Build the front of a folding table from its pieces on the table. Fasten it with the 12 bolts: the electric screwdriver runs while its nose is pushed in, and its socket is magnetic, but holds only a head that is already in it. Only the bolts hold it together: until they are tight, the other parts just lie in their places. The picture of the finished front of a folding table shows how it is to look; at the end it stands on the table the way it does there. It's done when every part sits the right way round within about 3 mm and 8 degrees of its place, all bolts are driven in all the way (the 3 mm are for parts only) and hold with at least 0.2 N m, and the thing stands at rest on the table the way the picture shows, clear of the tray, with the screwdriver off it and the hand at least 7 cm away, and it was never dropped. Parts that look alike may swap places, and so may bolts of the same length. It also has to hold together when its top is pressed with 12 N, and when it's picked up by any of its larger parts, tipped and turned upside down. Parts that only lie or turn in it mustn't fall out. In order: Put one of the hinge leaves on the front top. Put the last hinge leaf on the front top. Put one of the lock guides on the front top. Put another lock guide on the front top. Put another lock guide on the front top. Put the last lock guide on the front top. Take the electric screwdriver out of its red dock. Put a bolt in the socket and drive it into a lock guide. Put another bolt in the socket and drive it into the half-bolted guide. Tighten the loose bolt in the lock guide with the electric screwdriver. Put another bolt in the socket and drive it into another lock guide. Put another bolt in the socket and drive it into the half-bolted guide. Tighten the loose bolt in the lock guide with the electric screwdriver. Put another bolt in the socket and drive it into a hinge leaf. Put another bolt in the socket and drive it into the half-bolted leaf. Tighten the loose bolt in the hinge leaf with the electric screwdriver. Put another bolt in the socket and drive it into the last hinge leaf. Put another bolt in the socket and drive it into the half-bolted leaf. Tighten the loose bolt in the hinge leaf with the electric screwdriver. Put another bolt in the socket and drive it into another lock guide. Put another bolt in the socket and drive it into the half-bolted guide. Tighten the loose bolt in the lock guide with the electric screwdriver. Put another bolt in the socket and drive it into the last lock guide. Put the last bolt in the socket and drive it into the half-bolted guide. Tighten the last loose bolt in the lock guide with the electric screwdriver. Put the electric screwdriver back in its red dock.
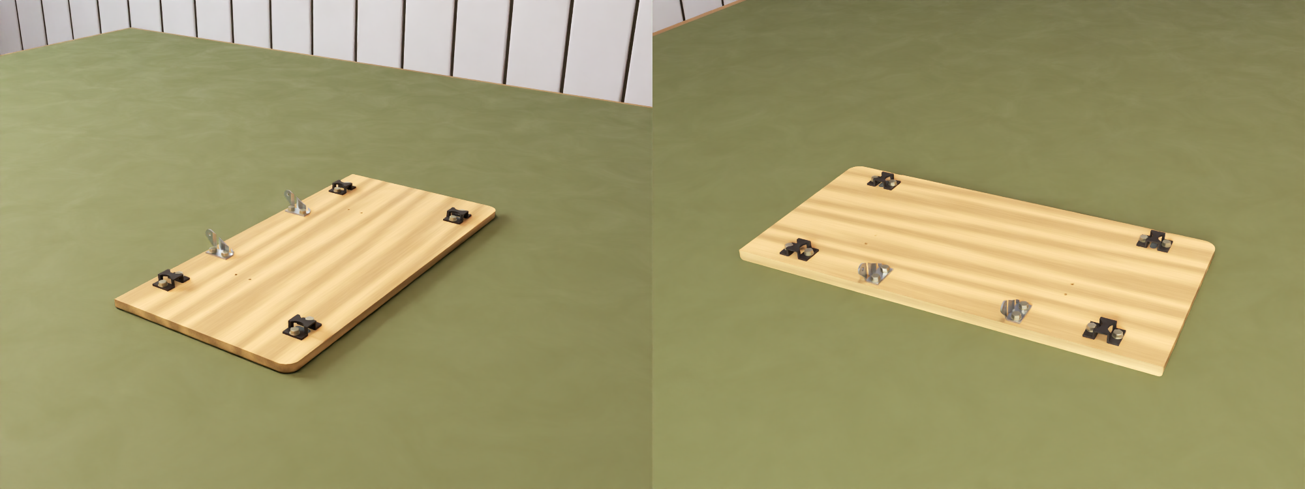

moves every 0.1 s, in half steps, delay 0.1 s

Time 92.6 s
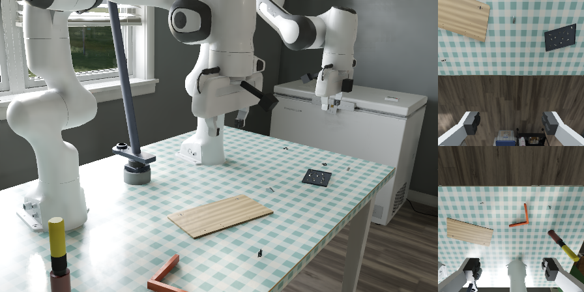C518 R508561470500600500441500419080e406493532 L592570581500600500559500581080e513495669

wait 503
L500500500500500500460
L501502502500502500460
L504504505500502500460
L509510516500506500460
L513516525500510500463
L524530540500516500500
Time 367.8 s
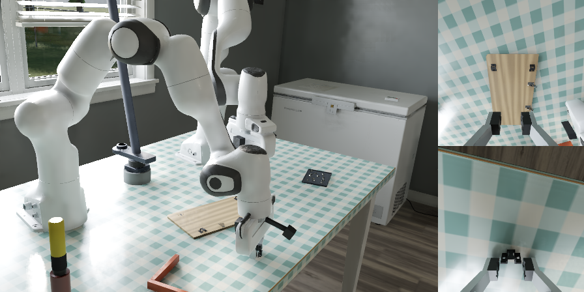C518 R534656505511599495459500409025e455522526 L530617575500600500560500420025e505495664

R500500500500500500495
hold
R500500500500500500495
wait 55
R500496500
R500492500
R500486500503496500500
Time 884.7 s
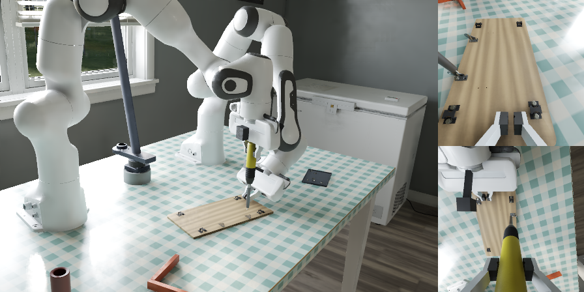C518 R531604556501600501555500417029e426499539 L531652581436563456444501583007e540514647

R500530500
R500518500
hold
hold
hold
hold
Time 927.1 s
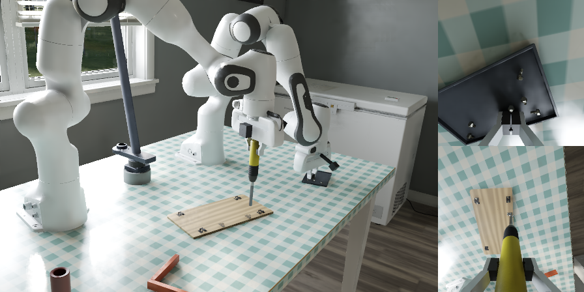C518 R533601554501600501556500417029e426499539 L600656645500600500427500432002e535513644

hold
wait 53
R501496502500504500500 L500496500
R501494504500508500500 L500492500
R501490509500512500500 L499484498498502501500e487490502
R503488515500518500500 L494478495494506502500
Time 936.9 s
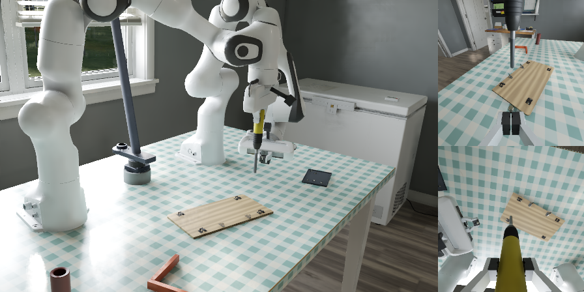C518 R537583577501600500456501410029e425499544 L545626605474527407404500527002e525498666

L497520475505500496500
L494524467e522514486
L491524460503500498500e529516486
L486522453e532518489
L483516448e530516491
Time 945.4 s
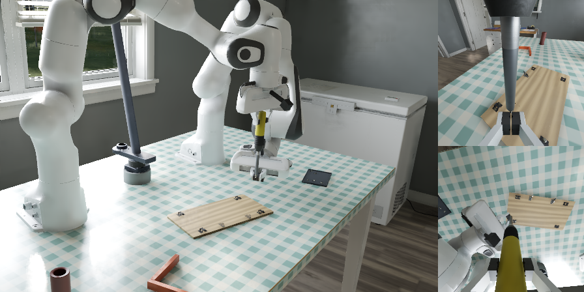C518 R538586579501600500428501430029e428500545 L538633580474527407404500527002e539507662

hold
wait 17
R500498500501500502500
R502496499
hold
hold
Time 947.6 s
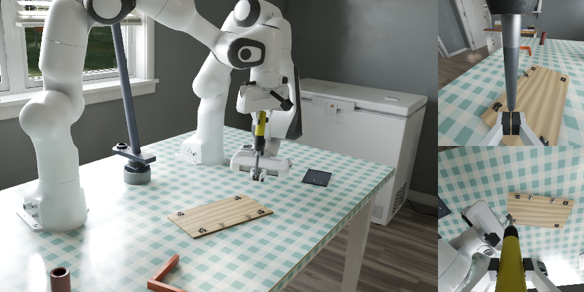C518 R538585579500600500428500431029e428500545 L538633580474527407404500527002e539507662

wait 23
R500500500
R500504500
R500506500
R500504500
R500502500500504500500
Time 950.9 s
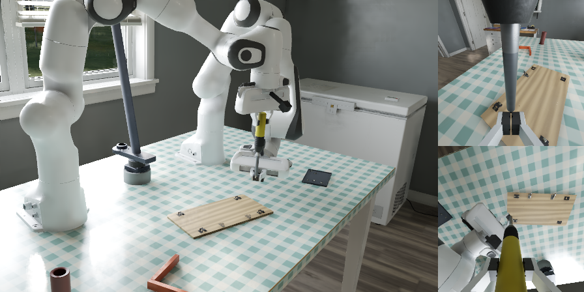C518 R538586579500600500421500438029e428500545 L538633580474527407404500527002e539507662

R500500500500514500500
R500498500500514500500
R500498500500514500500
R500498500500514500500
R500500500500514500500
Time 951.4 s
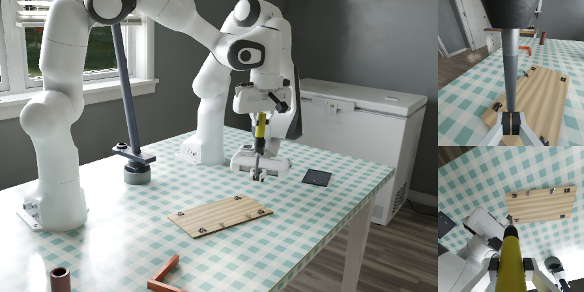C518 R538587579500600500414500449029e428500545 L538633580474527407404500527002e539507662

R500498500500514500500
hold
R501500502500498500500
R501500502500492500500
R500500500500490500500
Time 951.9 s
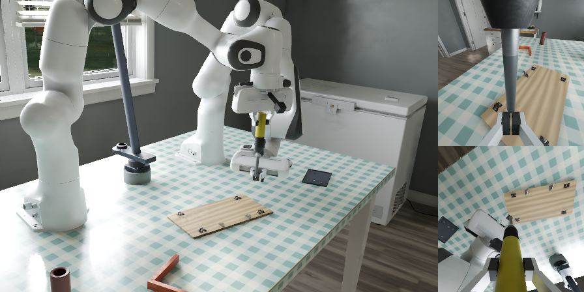C518 R538587579500600500411500454029e428500545 L538633580474527407404500527002e539507662

R500500500500492500500
hold
hold
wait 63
L500500500500502500514
L500500500500500500510
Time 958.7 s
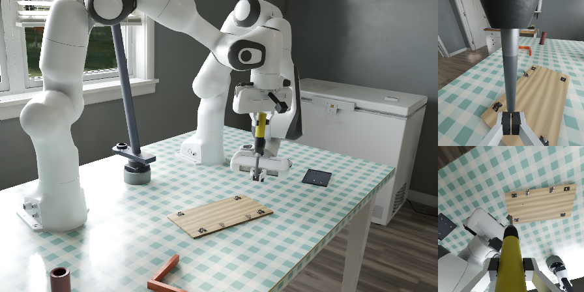C518 R538587579500600500413500451029e429501545 L538633580474527407404500527002e539507662

R500498500
R500496500
hold
R500494497 L500502503
R498494494 L502502506
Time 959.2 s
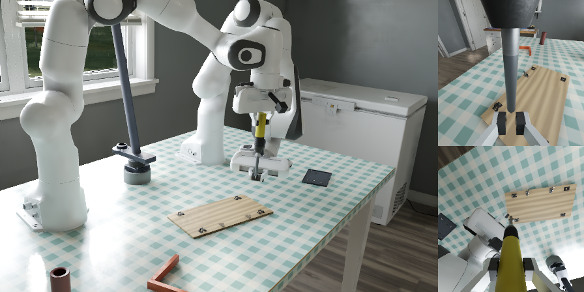C518 R538587579500600500413500451029e429500545 L538633580474527407404500527012e539507662

R496492488 L504504512502502499500
R494494482500498500500 L507506517503504498500
R486498471500494500500 L511514505508508494500
R473504455500488500500 L513526481514512492540
R458512442499482498500 L512534455520518490540
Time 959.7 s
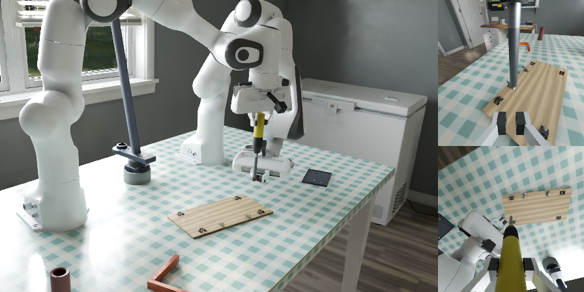C518 R536586573500600500415500448029e426499544 L540636582471531410405501531012e540507662

R445522431500478500500 L510536439525522487540
R438528424498478501500 L509534430527522486540
R437530422498478501500 L509534430527522486540
R438532424498476501500 L507534438525520487534
R438536424498476501500 L506532447521518488500
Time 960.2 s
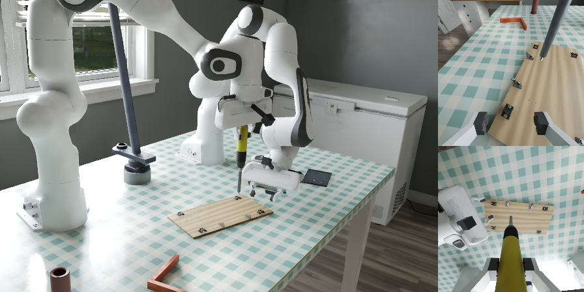C518 R521593555501600500428501431029e413495542 L543645566458553426413502550066e543514651

R446536435498480501500 L502530462516514491500
R457534450500484500500 L501526477513510493500
R472530468500488500500 L500520490
R486524483498492501500 L499512496
R495516496498496501500 L498506501500500500500
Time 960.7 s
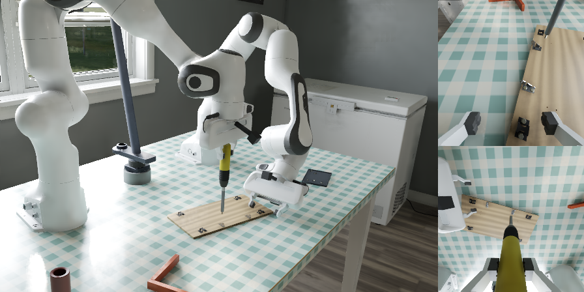C518 R510602541501600500440501420029e406493541 L543652558455563437419500558079e544520643

R499508498
R500504500 L500500500
hold
hold
hold
hold
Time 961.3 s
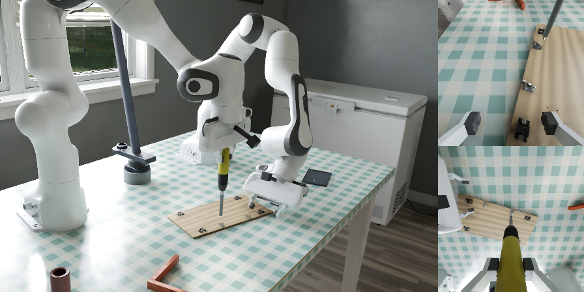C518 R510604541501600500440500420029e407493541 L543652558454563437419500559079e544521643

hold
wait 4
R500498500500498500500
hold
hold
hold
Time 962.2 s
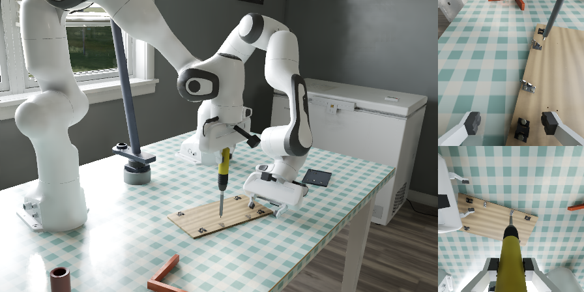C518 R510604541501600500441500419029e407493541 L543652558454563437419500559079e544521643

hold
hold
hold
hold
hold
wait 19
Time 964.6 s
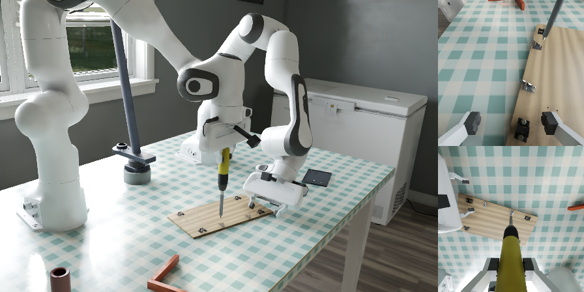C518 R510604541501600500441500419029e407493541 L543652558454563437419500559079e544521643

hold
hold
hold
hold
hold
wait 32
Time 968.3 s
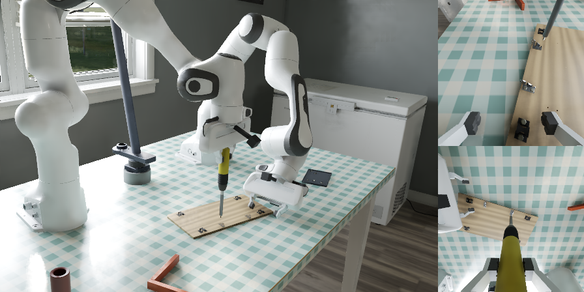C518 R510604541501600500441500419029e407493541 L543652558454563437419500559079e544521643

hold
hold
hold
hold
hold
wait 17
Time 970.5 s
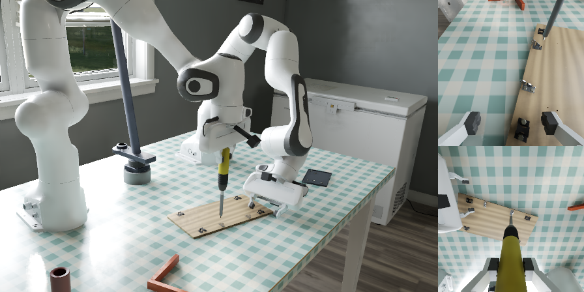C518 R510604541501600500441500419029e407493541 L543652558454563437419500559079e544521643

hold
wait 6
R500506500
R500520500
R501530502
R501522502
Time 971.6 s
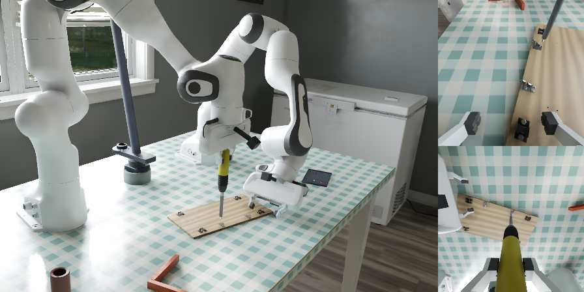C518 R510606541501600500441500419029e408493541 L543652558454563437419500559079e544521643

hold
hold
hold
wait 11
R500498497
R502498496503500500500
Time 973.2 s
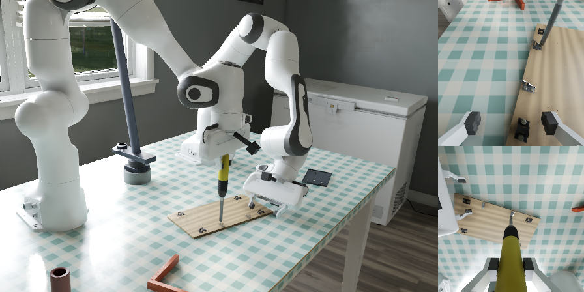C518 R510609541501600500441500419029e410494541 L543652558454563437419500559079e544521643

hold
hold
R499498498
hold
hold
hold
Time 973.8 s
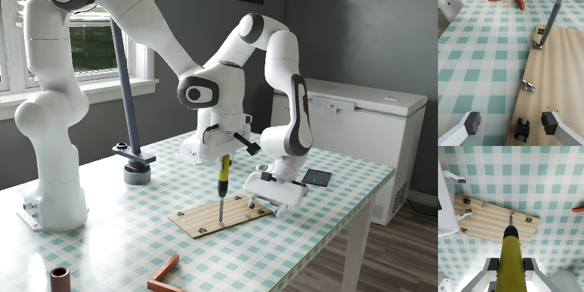C518 R510609540501600501441501419029e410494540 L543652558454563437419500559079e544521643

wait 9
R500502500
R500506500
R500508500
hold
hold
hold
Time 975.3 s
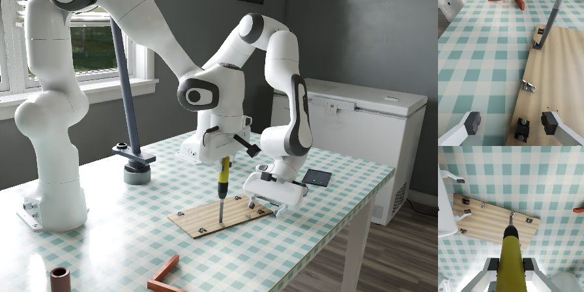C518 R510610540501600501441501419029e411494540 L543652558454563437419500559079e544521643

hold
hold
hold
hold
hold
hold
hold
hold
hold
hold
hold
hold
R500500500
R500502500
R500502500
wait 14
L500502500
L500504500
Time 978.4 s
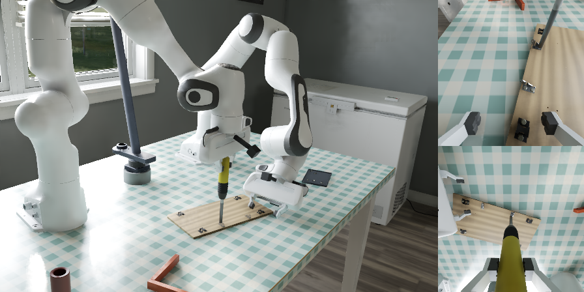C518 R510611540501600501441501419029e412494540 L543652558454563437419500559079e544521643

L500506500
L500508500
L500508500
L500506500
hold
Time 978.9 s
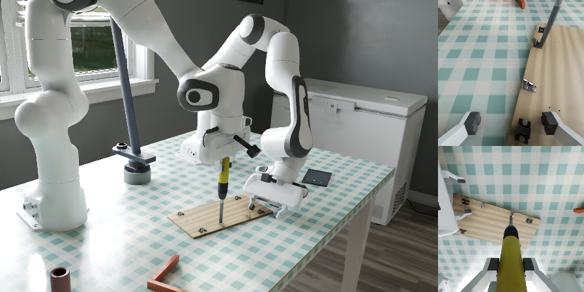C518 R510611540501600501441501419029e412494540 L543653558454563437419500559079e545522642

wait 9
R500502500
R500504500
R500506500
R500510500 L500508503
R500510500
L500510503500500497500
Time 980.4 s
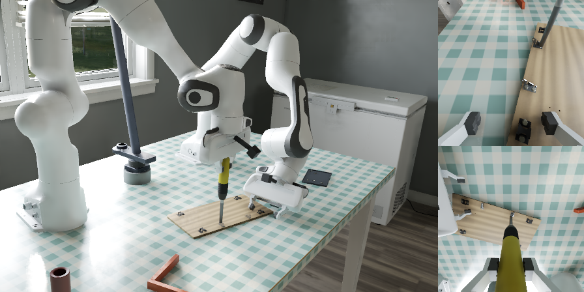C518 R510611540501600501441501419029e412494540 L543653558454562437419499559079e545522642

hold
L500510500
hold
hold
hold
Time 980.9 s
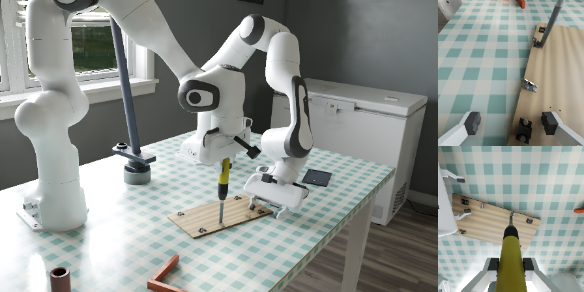C518 R510611540500600501441501419029e412494540 L544653558454563437419499559079e545522642

R498506501
hold
hold
hold
hold
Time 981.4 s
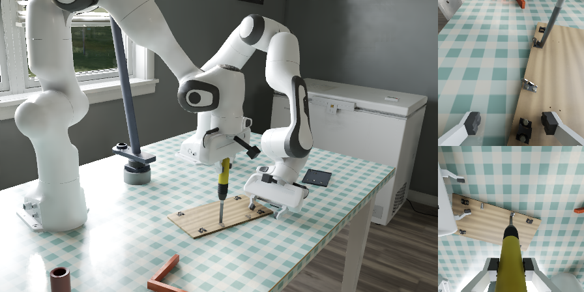C518 R510611540501600500441501419029e412494540 L544653558454563437419499559079e545522642

hold
hold
R500504500
R500502500
R500500500
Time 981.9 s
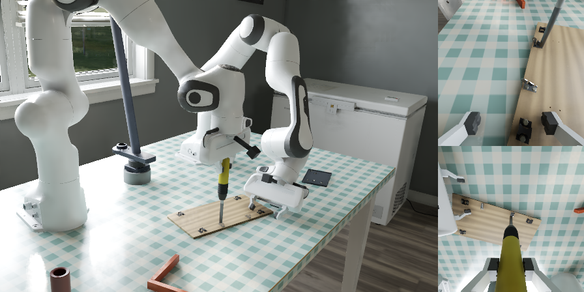C518 R510611540501600501441501419029e412494540 L544653558454563437419499559079e545522642

R500500500
R500500500
hold
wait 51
R500494500
R500488500 L498512501
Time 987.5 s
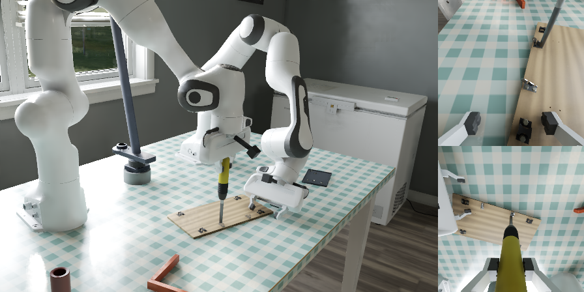C518 R510611540501600501441501419029e412494540 L544653558454563437419499559079e545522642

R500480500
R500474500
R498470501
R500466500
R500466500 L498508504
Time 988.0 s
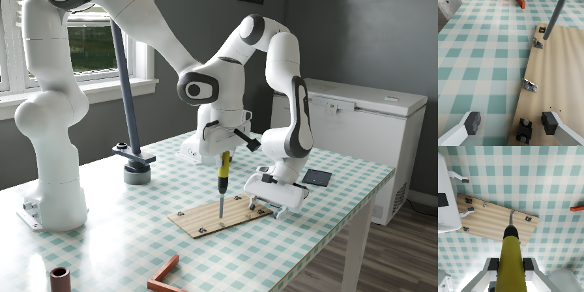C518 R510605540501600501441501419029e409493541 L544653558454563437419499559079e545522642

R501468502 L498504504
R498474501 L498496501
R500480500 L500486500
R500488497 L502480503495506489500
L507480507492516481500
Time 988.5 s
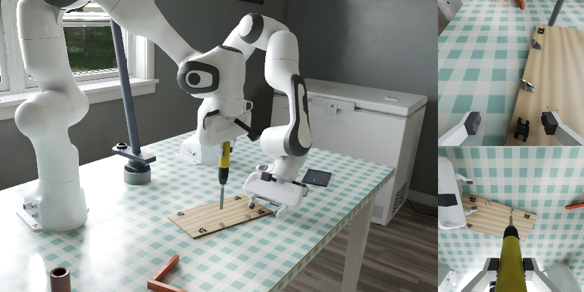C518 R510599540501600501441501419029e404493542 L543651558455563437419500559079e544521643

R500498500 L509482513490522475500
L512486516490524475492
L516488518489524474500
L517492520490524473500
L517494520490526473492
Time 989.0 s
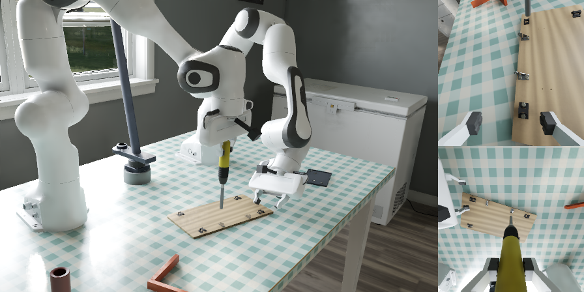C518 R510599540501600501441501419029e404493542 L547648562457567440436524573070e541516645

L515496521491526474492
L518496522490526475492
L516496523490526475492
L518498524492526476492
L519498523492526476492
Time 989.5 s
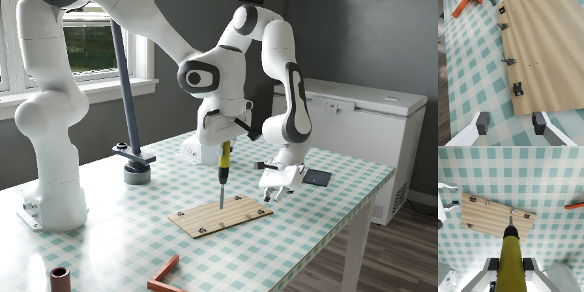C518 R510599540501600501441501419029e404493542 L551647568460572444463543582051e539513648

L519498523492528476492
L518500524491528477492
L519498523491528477492
L519498523492528476492
L518496522492528476492
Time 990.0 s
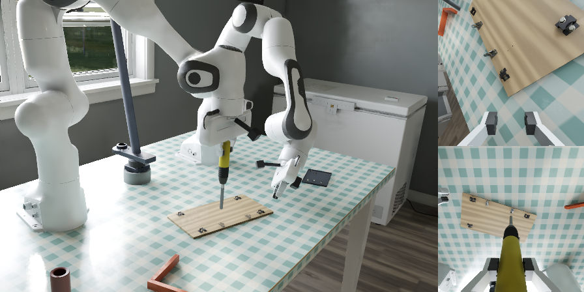C518 R510599540501600501441501419029e404493542 L556646575462577448496555584030e538511650

L518500522491528477492
L519500523492528479492
L518498522494530477492
L518496522494530477492
L516500523495530479500
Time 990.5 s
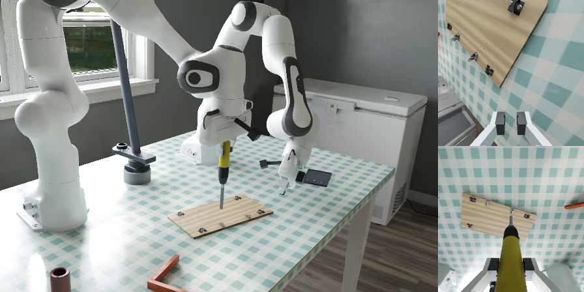C518 R510599540501600501441501419029e404493542 L560646580465581452527558577015e537509653

L516500523493530480500
L516500523493530480500
L519500523495530479500
L519500523495530479500
L519500523495532479500
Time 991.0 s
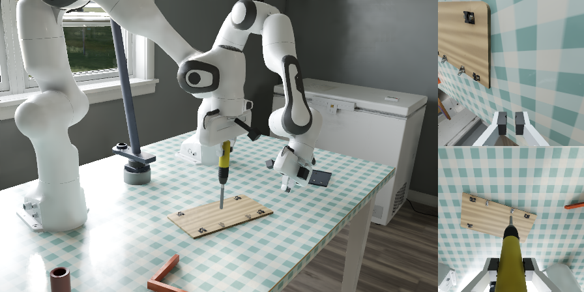C518 R510599540501600501441501419029e404493542 L565645586468584456558553561011e537508655

L518500524494532482500
L515500524494532482500
L516498523496532481500
L518498522496532481500
L519500523494532482500
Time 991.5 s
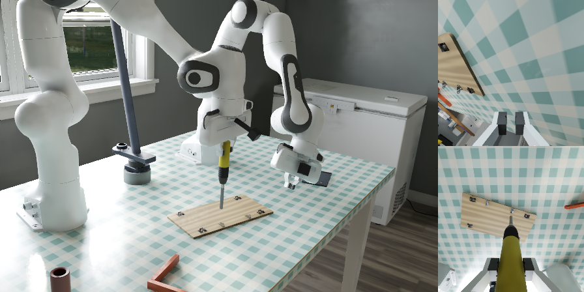C518 R510599540501600501441501419029e404493542 L570645593472588462584541534011e537507657

L518502524496532484500
L518502522497532482500
L518502522497532482500
L518502522497534482500
L519502523498534484500
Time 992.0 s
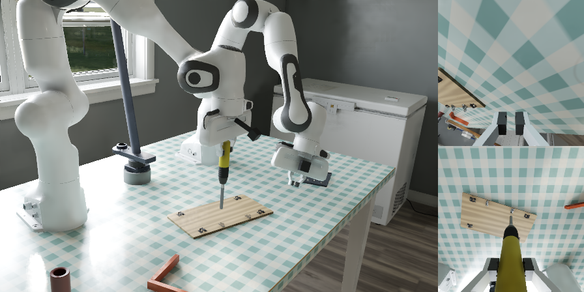C518 R510599540501600501441501419029e404493542 L574646599476591466596527505011e537506659

L519502523498534484500
L518502524497534485500
L518500524497534485500
L518500524499534486500
L516500523499534486500
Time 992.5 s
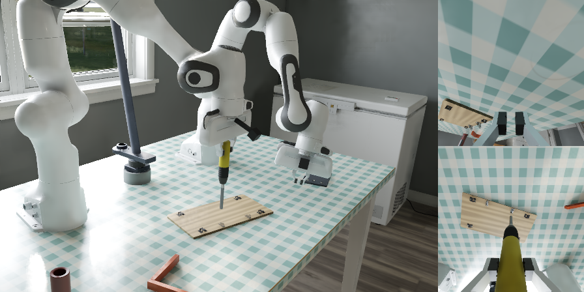C518 R510599540501600501441501419029e404493542 L579646605480594472595513473011e538506661

L518500522498534487500
L519500523498534487500
L518500522499534486500
L516500523499536486500
L518500524501536487500
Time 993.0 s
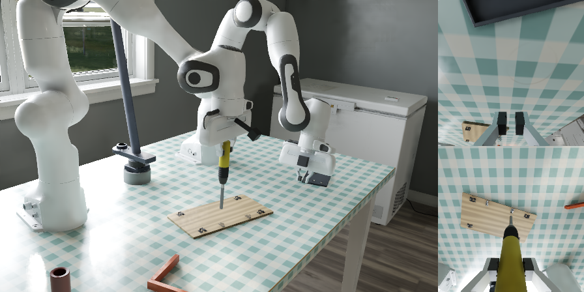C518 R510599540501600501441501419029e404493542 L584646611483596477582501443011e538506663

L519502526502534489500
L516502523500534490500
L516504523499536488500
L519502523501536487500
L519502523502536489500
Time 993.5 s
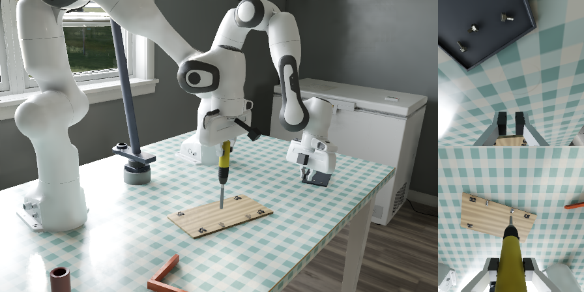C518 R510599540501600501441501419029e404493542 L588646618487598482558493419011e539505665

L519500523503536490500
L516502523503536490500
L516502523501536492500
L516502523501536492500
L519502523503536490500
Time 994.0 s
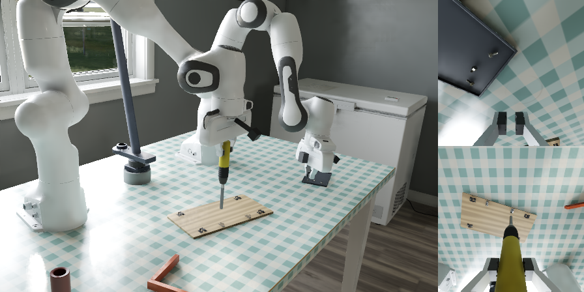C518 R510599540501600501441501419029e404493542 L593647624491599488527491404011e540506667

L518502522503536490500
L518502522503536493500
L518504522503536493500
L518504522504536492500
L518506522504536492500
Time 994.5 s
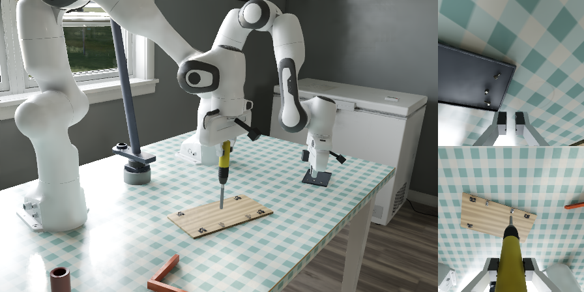C518 R510599540501600501441501419029e404493542 L597647629494600492496492400011e542506669

L518504522505536494500e506504498
L518506524504536495500
L516506518504532495500
L514508519505528496500
L508508511505524496500
